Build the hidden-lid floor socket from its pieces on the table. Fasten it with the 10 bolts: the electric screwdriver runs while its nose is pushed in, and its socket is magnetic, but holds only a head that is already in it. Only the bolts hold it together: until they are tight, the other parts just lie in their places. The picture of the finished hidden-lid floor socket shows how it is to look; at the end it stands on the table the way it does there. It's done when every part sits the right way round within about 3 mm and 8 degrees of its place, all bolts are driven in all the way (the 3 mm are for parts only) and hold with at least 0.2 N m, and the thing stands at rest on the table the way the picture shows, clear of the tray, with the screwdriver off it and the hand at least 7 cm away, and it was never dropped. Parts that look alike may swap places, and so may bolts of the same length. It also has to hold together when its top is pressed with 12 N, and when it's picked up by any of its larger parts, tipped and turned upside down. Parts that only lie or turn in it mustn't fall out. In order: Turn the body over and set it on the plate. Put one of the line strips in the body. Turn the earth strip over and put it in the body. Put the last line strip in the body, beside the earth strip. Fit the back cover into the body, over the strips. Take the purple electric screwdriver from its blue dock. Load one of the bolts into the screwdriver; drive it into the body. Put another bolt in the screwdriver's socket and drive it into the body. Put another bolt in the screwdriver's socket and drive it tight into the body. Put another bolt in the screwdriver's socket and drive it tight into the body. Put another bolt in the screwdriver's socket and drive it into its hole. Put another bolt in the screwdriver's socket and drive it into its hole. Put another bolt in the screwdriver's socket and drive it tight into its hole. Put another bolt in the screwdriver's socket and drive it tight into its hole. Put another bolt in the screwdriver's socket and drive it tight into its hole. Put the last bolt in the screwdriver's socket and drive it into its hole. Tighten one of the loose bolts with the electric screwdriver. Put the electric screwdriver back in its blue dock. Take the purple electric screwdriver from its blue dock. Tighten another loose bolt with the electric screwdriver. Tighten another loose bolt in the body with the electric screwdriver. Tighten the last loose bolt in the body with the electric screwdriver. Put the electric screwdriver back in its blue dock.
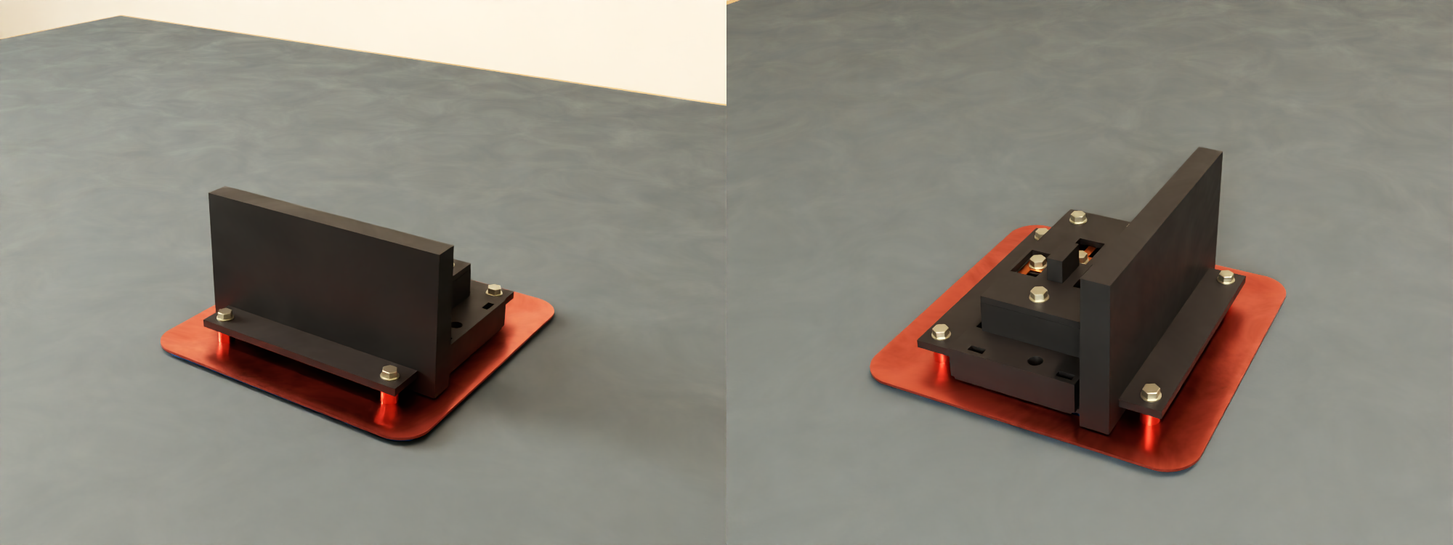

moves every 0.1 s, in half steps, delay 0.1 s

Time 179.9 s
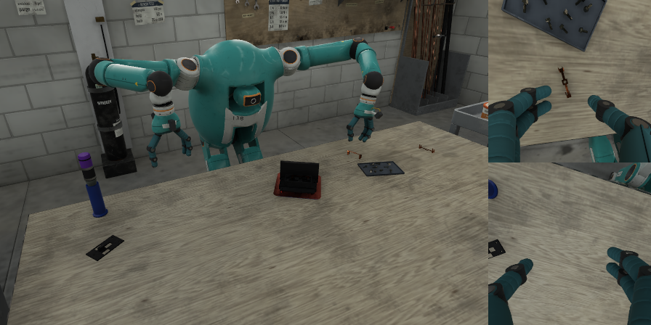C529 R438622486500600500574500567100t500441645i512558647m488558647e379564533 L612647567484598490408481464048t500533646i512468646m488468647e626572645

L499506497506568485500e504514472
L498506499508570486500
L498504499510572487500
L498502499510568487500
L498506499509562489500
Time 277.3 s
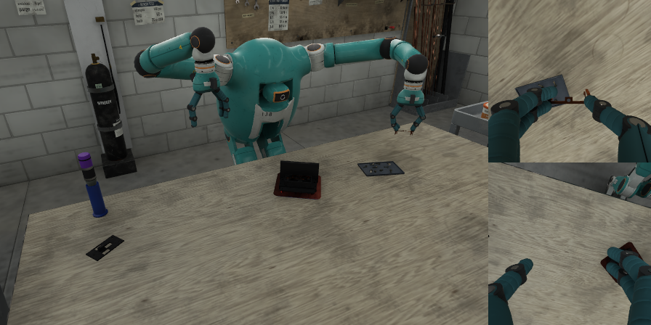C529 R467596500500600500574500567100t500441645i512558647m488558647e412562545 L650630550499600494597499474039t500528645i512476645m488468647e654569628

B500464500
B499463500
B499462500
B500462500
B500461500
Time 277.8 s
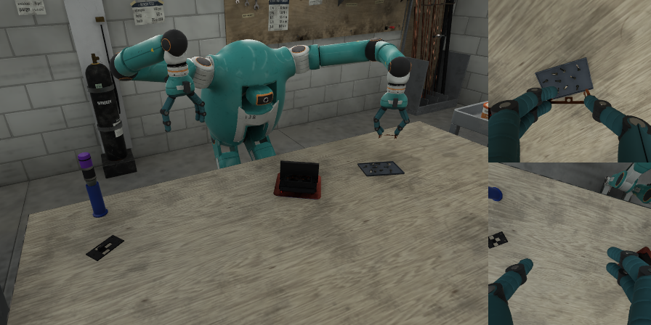C529 R446596492500600500574500567100t500441645i512558647m488558647e389562536 L629629541499600494596499474039t500528645i512476645m488468647e632569618

B500460500
B500460500
B500460500
B499461500
B499461500
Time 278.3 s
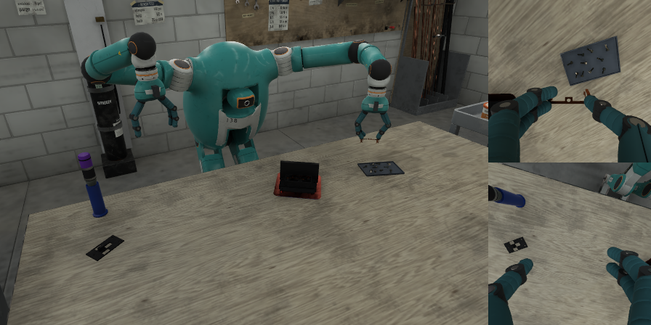C529 R426596483500600500574500567100t500441645i512558647m488558647e369562527 L609630532499600494596499474039t500528645i512476645m488468647e611569609

B500461500
B500461500
B500462500
B500463500
B500464500
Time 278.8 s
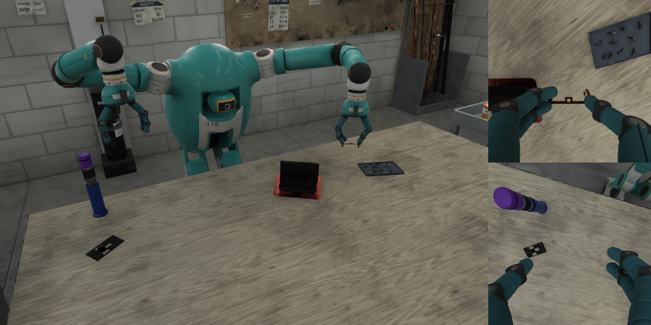C529 R406596474500600500574500567100t500441645i512558647m488558647e350562518 L589630523499600494596499474039t500528645i512476645m488468647e592569601

B500465500
B499466500
B499467499
B500469499
B500471500
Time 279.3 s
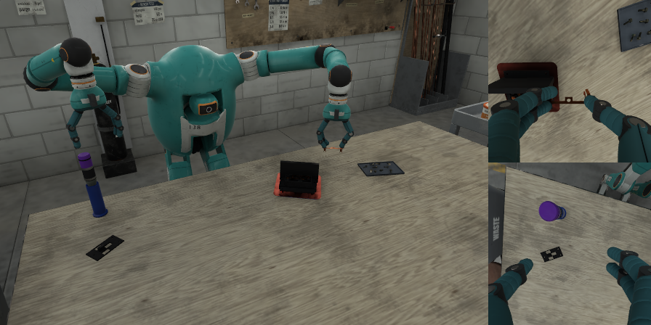C529 R390596468500600500574500567100t500441645i512558647m488558647e336562513 L573630517499600494596499474039t500528645i512476645m488468647e578569595

B500472500
B500473500
B500475500
B500478500
B500480500
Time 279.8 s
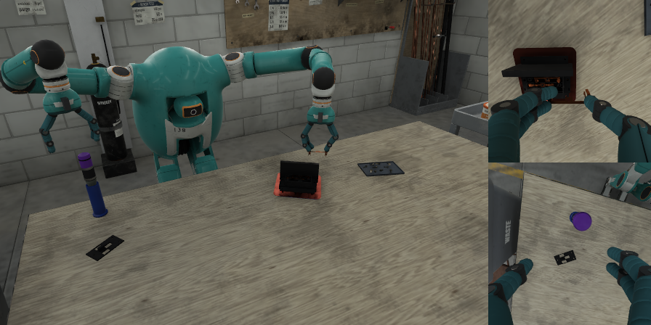C529 R376596461500600500574500567100t500441645i512558647m488558647e322562506 L559629510499600494596499474039t500528645i512476645m488468647e564569589

B500481500
B500483500
B500486500
B500488500
B500490500
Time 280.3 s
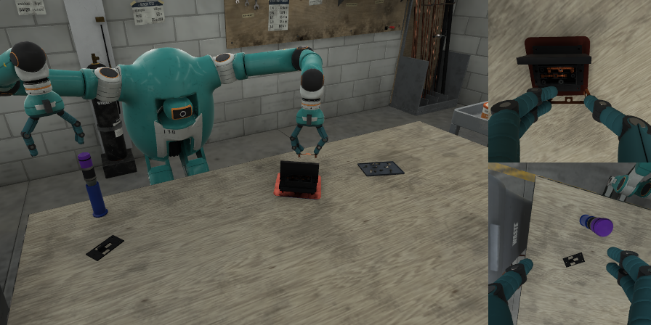C529 R367596457500600500574500567100t500441645i512558647m488558647e313562502 L550629506499600494596499474039t500528645i512476645m488468647e555569585

B500493500
B500495500
hold
hold
hold
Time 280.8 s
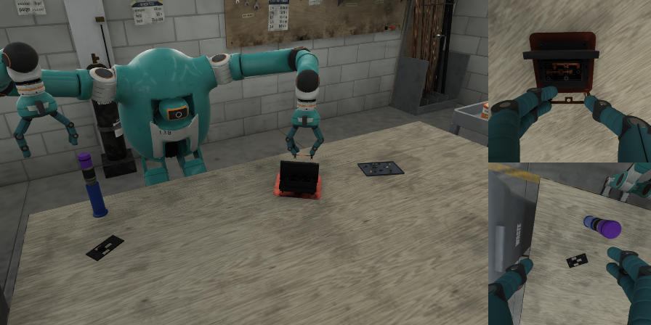C529 R364596456500600500574500567100t500441645i512558647m488558647e309562501 L547630505499600494596499474039t500528645i512476645m488468647e552569583

hold
hold
hold
hold
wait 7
L496514500
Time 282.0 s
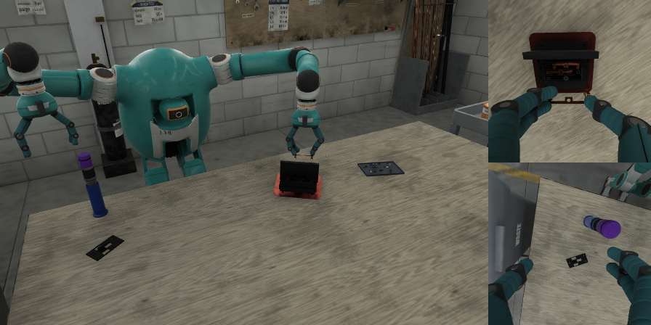C529 R364596456500600500574500567100t500441645i512558647m488558647e309562501 L547630505499600494596499474039t500528645i512476645m488468647e552569583

L493532501500498500500
L491544500
L493548501500498500500
L497536501
L498516499
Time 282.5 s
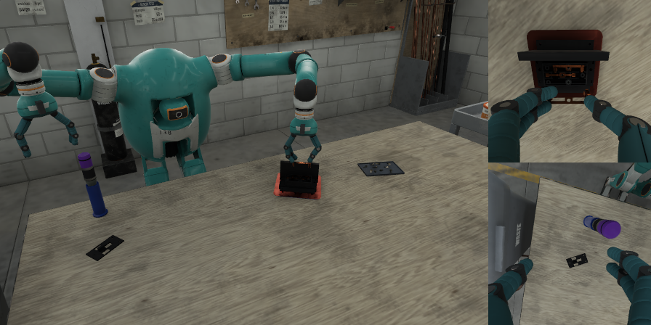C529 R364596456500600500574500567100t500441645i512558647m488558647e309562501 L545638505499600494597499475039t500528645i512476645m488468647e552572583

L499504497
hold
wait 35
L500502500
L500506500501500503500
L500510500502500505500
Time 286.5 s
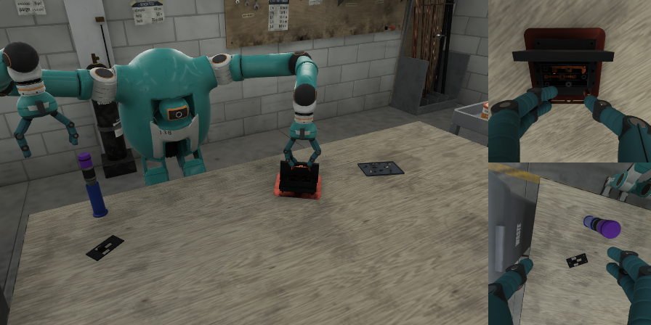C529 R364596456500600500574500567100t500441645i512558647m488558647e309562501 L545641505499600494597499475039t500528645i512476645m488468647e552573582

L503514499503500506500
L503520499503500506500
L502526501
L502530501
L500526500499500502500
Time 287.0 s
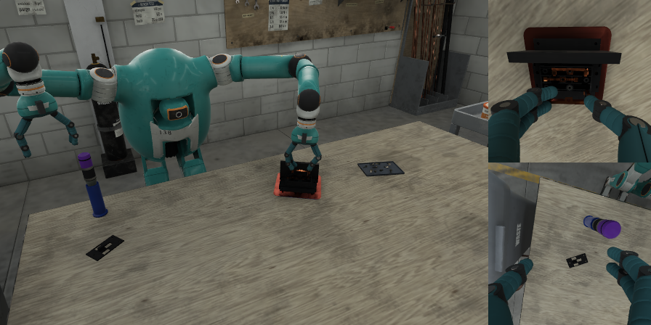C529 R364596456500600500574500567100t500441645i512558647m488558647e309562501 L545645505494600496597504475039t500528645i512476645m488468647e552576581

L498522499
L500514500500500500500
hold
L500500500
hold
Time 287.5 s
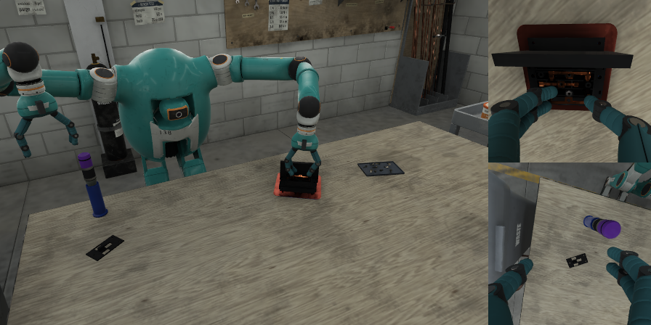C529 R364596456500600500574500567100t500441645i512558647m488558647e309562501 L545650505494600496597505475039t500528645i512476645m488468647e552578581

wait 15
L501502498
L501506498
L500508500
L500506500
L500506500
L500508500
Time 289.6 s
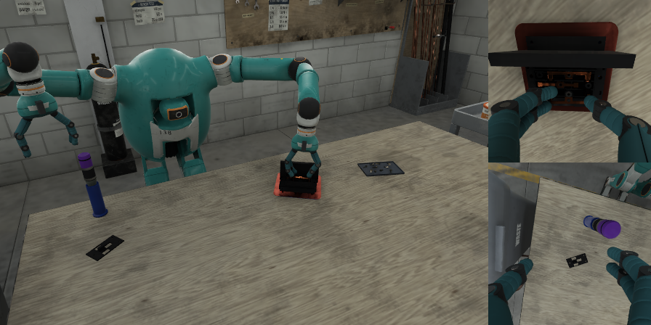C529 R364596456500600500574500567100t500441645i512558647m488558647e309562501 L545651504494600496597505475039t500528645i512476645m488468647e552579580

L499510502
L499510502
L500510500498500499500
hold
hold
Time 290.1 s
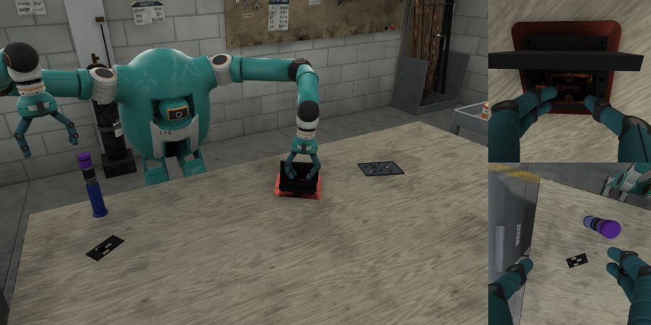C529 R364596456500600500574500567100t500441645i512558647m488558647e309562501 L545654505494600496597504475039t500528645i512476645m488468647e552580580

hold
hold
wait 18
L499500502501500498500
hold
hold
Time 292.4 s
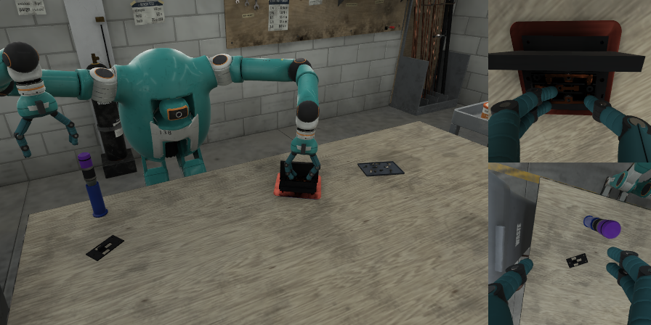C529 R364596456500600500574500567100t500441645i512558647m488558647e309562501 L545654505495600496597504475039t500528645i512476645m488468647e552580580

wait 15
Lt500492498i500502500m500509498
L500504500t500484495i500508498m500515497
L499506497t500477491i500513496m500521494
L500506500t500478492m500521495
L500504500t500482494i500505499m500520495
L499504502t500487496i500498501m500518496
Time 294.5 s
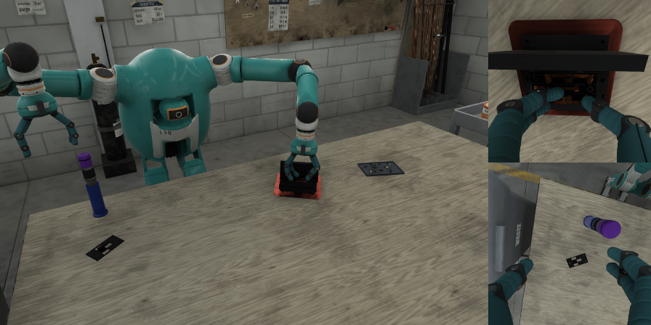C529 R364596456500600500574500567100t500441645i512558647m488558647e309562501 L545655504495600496597504475031t500524644i512487642m488466647e552580580

L499506502t500491498i500493503m500516497
Lt500494498i500492502m500513497
Lt500495499i500493502m500512498
Lt500498499i500493501m500509498
L498506503t500504501i500490502m500504499
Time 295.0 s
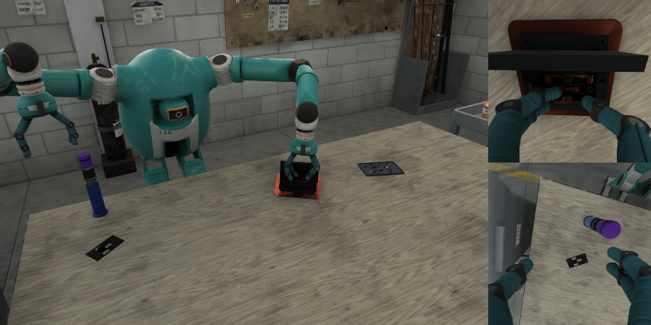C529 R364596456500600500574500567100t500441645i512558647m488558647e309562501 L545655505496600495597503475034t500525644i512481644m488466647e552580580

L498504503t500510502i500488502m500500499
Lt500510501i500489501m500499500
L501500503t500510502i500493501
L502498501t500508501m500498501
L502494501t500507500
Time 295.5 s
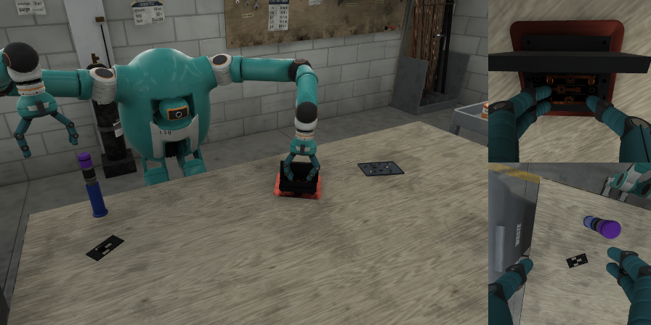C529 R364596456500600500574500567100t500441645i512558647m488558647e309562501 L545655505495600496597503475050t500534645i512467646m488467646e552580581

L500492500t500504500
L500490500t500499500
L501490498t500497500
hold
hold
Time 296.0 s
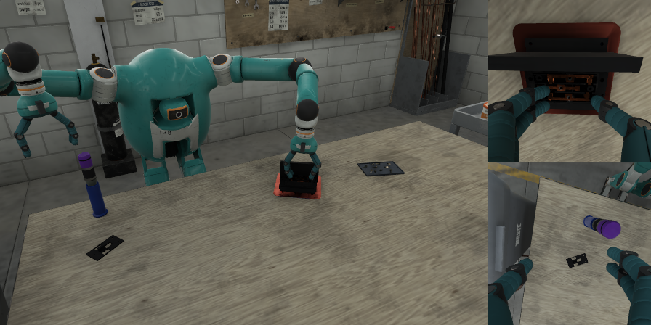C529 R364596456500600500574500567100t500441645i512558647m488558647e309562501 L545653505495600496597504475054t500537646i512466647m488465647e552579581

Lt500499500
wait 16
Lt500502500i500497500m500498500
L500494500t500511500i500489500m500490500
L498484499t500516500i500484500m500484500
L495472493
L494464485
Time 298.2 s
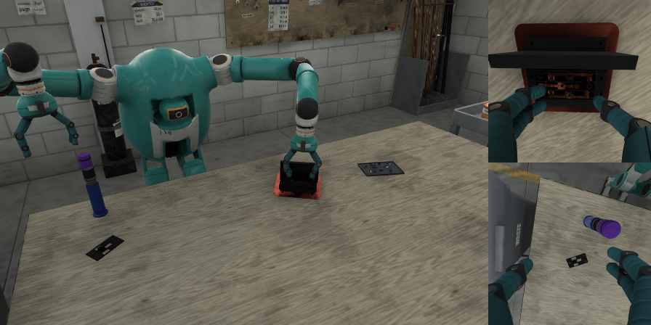C529 R364596456500600500574500567100t500441645i512558647m488558647e309562501 L545651505495600496597504475069t500544646i512458647m488458647e552578581

L492460473
L490462460
L492470461
L494478469
L497488485
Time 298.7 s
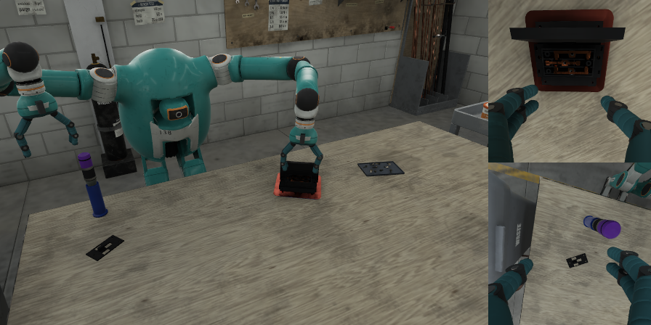C529 R364596456500600500574500567100t500441645i512558647m488558647e309562501 L543641497495600496597504475084t500551646i512450647m488450647e550576574

L498496495
L500498500
hold
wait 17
Lt500504500i500496500m500497500
L506502501t500512500i500488500m500488500
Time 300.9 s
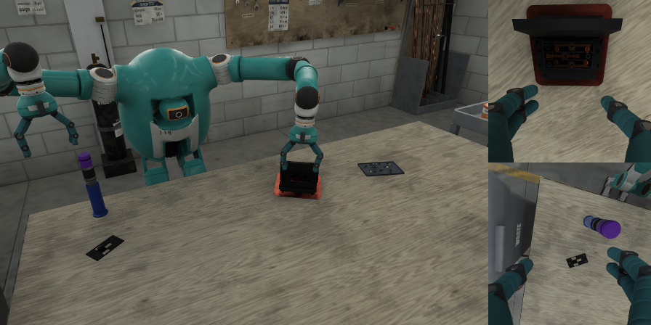C529 R364596456500600500574500567100t500441645i512558647m488558647e309562501 L543640495495600496597504475085t500552646i512449647m488449647e549576572

L511504504503500499500t500521500i500480500m500482500
L523510508506498497500t500521500i500480500m500480500e498496496
L535514511507498495500m500486499
L544516516509498496500
L550520521511496497500t500501500
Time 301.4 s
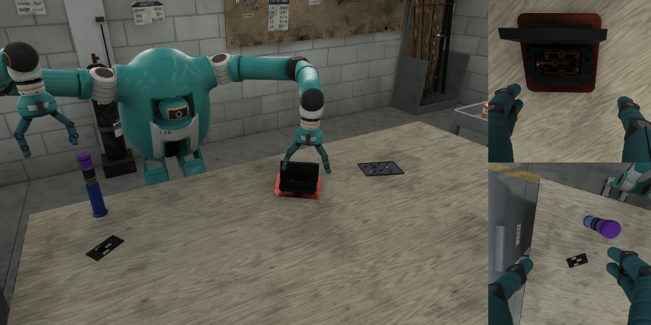C529 R364596456500600500574500567100t500441645i512558647m488558647e309562501 L550642498498600501597503477126t500576646i512426647m488427647e548576571

L552522522510496494500t500499500
L551526520510498494500
L540528514509498496500
L527528509506498497500
L516524504505498496500
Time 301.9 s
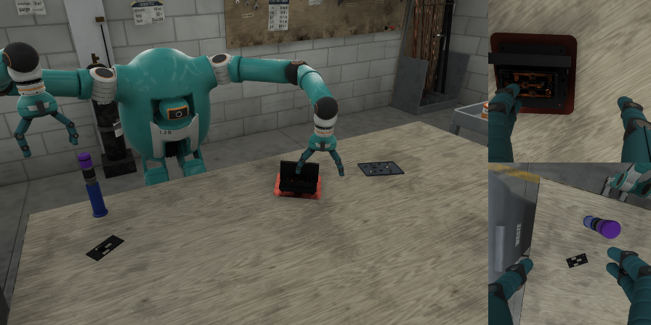C529 R364596456500600500574500567100t500441645i512558647m488558647e309562501 L562650503501599510598501479126t500575646i512426647m488426647e548580570

L508518502
L503510499
L500504500
L498502499
hold
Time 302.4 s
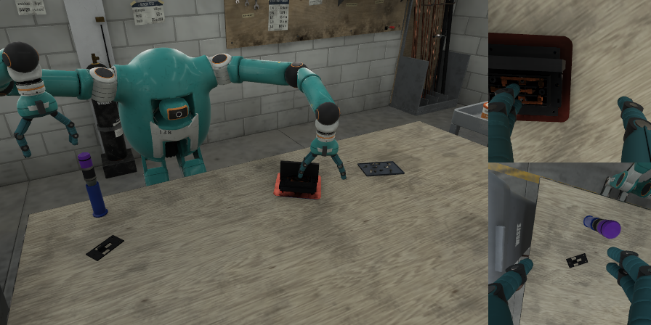C529 R364596456500600500574500567100t500441645i512558647m488558647e309562501 L563652503502599511598500480126t500575646i512426647m488426647e547581569

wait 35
L502502501
L502504501
L502506501
L500508500
L498510499
